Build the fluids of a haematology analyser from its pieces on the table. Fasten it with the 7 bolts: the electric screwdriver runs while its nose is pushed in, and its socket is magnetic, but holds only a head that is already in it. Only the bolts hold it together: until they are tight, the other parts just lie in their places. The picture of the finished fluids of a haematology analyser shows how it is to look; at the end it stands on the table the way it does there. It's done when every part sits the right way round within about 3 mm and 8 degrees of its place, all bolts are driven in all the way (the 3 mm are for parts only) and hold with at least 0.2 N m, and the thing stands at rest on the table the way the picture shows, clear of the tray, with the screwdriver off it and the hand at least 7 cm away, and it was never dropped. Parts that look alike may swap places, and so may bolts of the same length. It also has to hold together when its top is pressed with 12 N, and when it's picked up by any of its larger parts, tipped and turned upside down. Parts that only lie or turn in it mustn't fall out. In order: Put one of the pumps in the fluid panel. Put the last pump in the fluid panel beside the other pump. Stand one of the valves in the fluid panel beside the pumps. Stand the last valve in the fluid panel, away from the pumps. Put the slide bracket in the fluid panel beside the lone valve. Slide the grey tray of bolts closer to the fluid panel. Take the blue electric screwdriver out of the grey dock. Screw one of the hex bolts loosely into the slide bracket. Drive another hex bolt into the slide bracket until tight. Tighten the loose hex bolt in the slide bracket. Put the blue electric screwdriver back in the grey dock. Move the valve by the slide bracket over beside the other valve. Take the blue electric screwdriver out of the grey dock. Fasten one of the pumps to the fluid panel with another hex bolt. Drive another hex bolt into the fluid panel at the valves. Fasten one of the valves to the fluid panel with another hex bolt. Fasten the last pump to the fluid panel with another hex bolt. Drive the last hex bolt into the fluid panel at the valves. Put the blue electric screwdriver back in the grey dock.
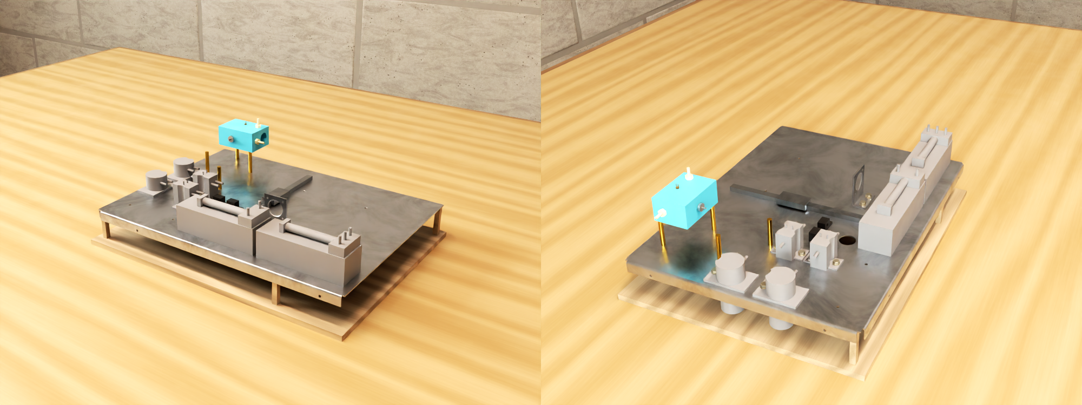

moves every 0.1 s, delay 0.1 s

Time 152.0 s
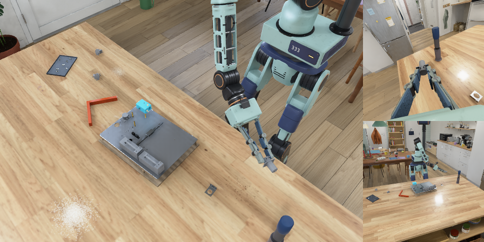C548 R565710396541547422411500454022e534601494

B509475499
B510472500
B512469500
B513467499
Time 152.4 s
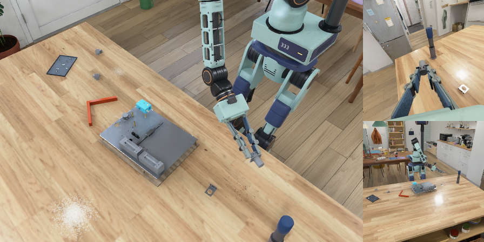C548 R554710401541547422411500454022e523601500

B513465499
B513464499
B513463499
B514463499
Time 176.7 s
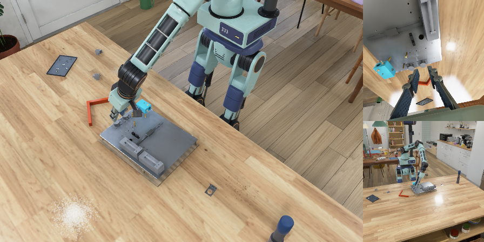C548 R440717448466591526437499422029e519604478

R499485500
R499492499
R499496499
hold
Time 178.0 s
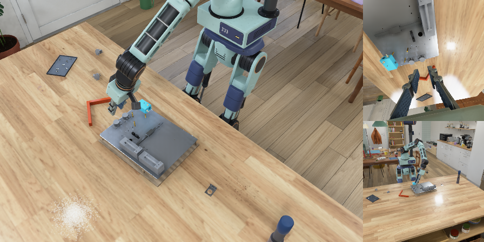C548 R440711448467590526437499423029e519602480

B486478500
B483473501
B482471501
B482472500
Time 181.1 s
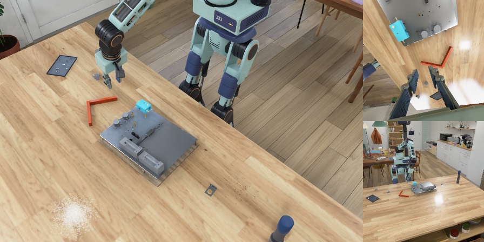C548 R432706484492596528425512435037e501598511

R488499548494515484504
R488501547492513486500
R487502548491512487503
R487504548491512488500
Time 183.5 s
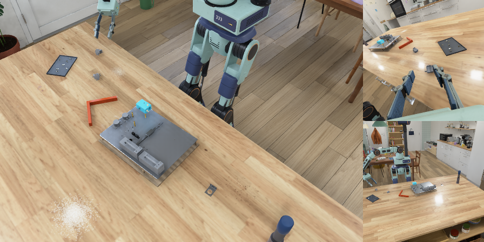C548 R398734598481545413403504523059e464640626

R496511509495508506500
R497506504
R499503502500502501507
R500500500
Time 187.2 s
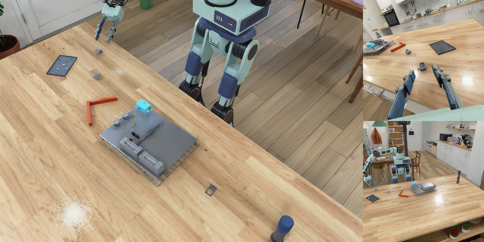C548 R396739596473540412404500529056e465646628

R496511479500499499496
R496509482
R497507487500500500496
R498505491
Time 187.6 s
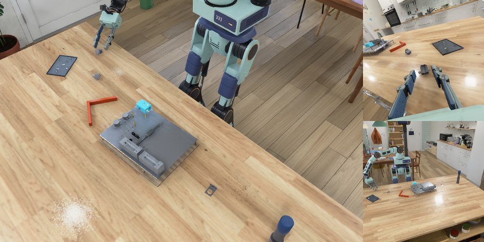C548 R394743588474540412404501528050e464649624

R499503494
R499502497
hold
R500500500
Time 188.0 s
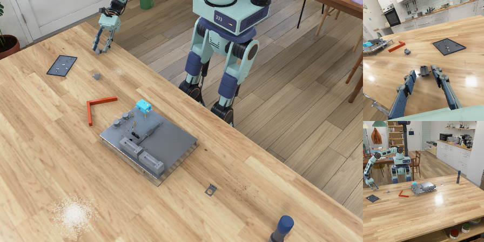C548 R394745585474540412404501528051e463650623

hold
hold
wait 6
R500501500
hold
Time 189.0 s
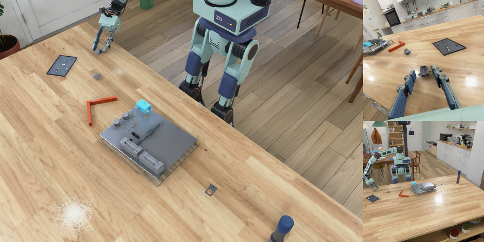C548 R394745585474540412404501528051e463650623

R500502499
hold
R500502500
R500502500
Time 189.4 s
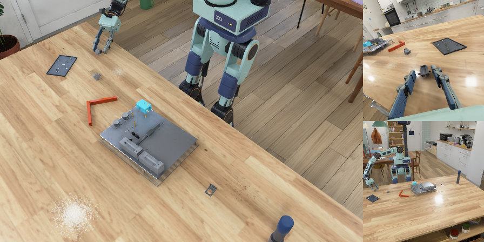C548 R394746585474540412404501528051e463650623

R500502500
R500500500
hold
hold
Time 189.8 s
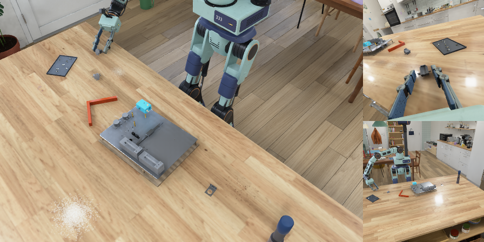C548 R394746585474540412404501528051e463650623

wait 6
R500500500500500500476
hold
hold
hold
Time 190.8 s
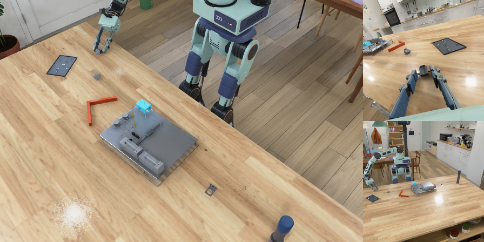C548 R394746585474540412404501528041e463650623

hold
hold
hold
hold
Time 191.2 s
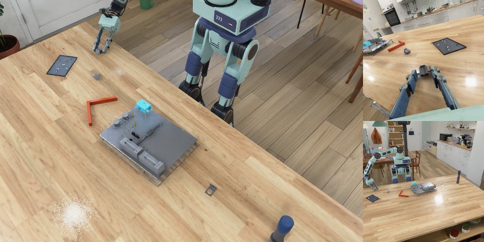C548 R394746585474540412404501528041e463650623

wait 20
R500498500
R500495500
R500490500
R500485500
R500481499
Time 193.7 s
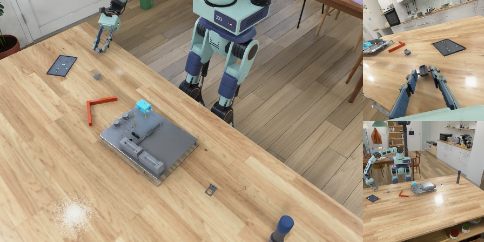C548 R394743585474540412404501529041e463646624

R501479499
R501481500
R500486500
R500492500499500500500
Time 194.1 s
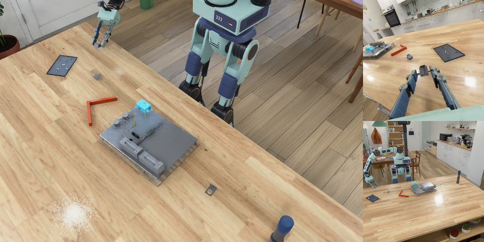C548 R394734585474540412404501529041e463637624

hold
R500499500
hold
hold
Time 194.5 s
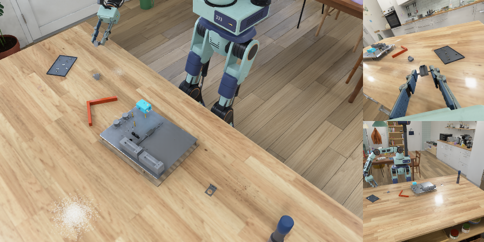C548 R394733585474539412404501529041e463637624

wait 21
R500499500
R500495500
R500490500501500501500
R500485500505499503500
R500485499510499505500
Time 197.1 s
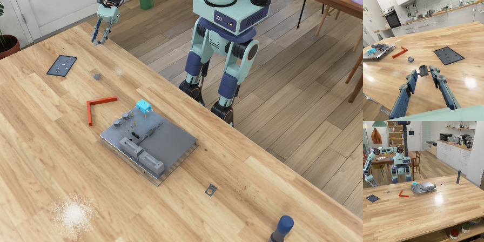C548 R394730585473540413404499529041e463631624

R500494498517498508500
R500503497523497510500
R500506497526496511500
R500506498527495511500
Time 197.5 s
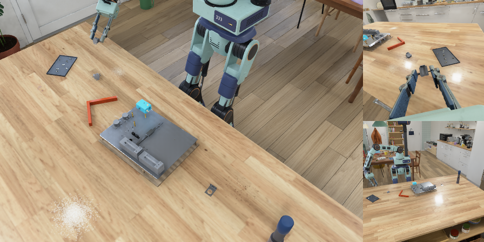C548 R394729584469559426405479523041e464613617

R500506498527495510500
R499506498528494509500
R499505499528493508500
R499505499527493508500
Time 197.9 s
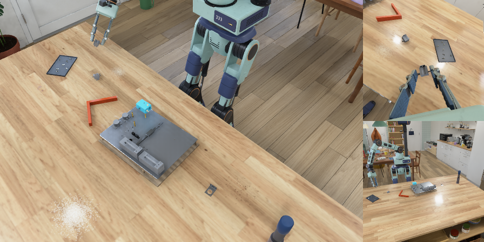C548 R394731583463580452409459501041e465599607

R499505499527493507500
R500506498527493505500
R502506499523494503500e507505527
R501504500518495502500
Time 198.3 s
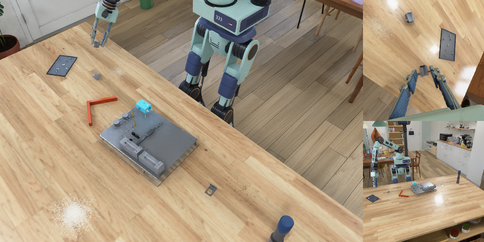C548 R394734582459589482414455474041e467596607

R499501503515496503500
R499503498519494503500e493506490
R499504498524493502500
R500505498527492501500
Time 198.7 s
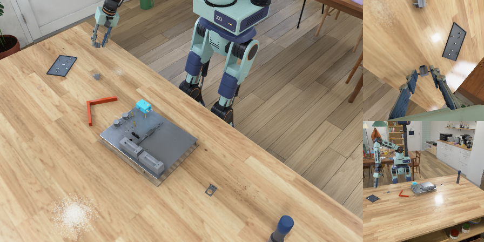C548 R394735582456590503419462455041e465599605

R500506498529493500500e483510451
R500505499529494500500
R500505499526494499500
R500506499521495498500
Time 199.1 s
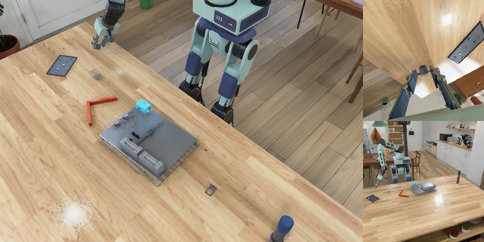C548 R394737582454583531425482437041e460603589

R501509500516497498500
R501511500510498499500
R500510500
R500507500
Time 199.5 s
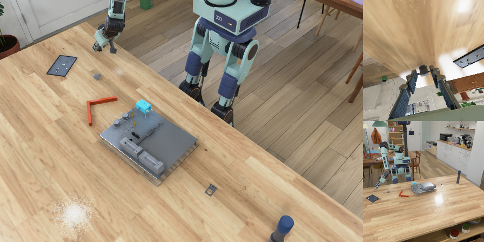C548 R395741582454574548428501430041e456611576

hold
hold
R500500500
hold
hold
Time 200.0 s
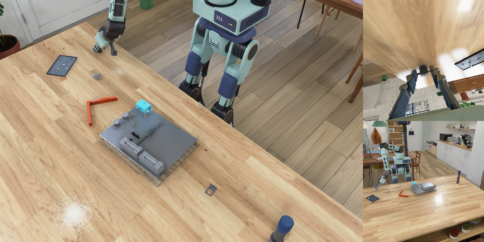C548 R395743582454574548428501430041e456612576

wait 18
R500501500
R500502500
R500503499501501500500
R500503499
R500503500
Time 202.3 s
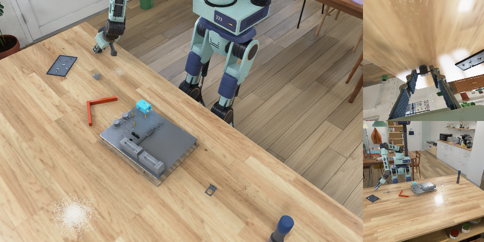C548 R395744581454574549428501431041e455614575

R500502501
R500500500
hold
hold
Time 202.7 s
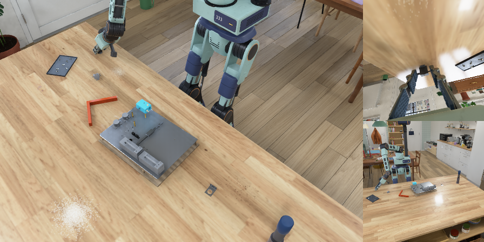C548 R395744581454574549428501431041e455614575

hold
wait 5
R500500501500500500515
R500500501500500500513
hold
